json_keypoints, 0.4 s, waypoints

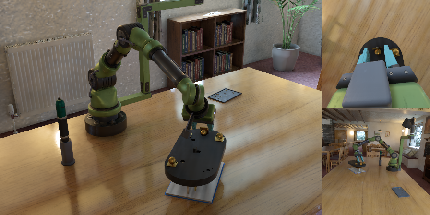R 436 136 142, -38 52 -77, 81 59 0, 45. Camera 1268 -612 718, -74 52 -42, 58 81 -2
{"arm": {"points": [481.3, 73.9, 234.3, 409.6, 117.1, 142.4, 462.2, 155.6, 142.5]}}

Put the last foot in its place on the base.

{"arm": {"points": [483.4, 74.3, 212.2, 411.2, 118.1, 121.0, 463.7, 156.6, 121.1]}}
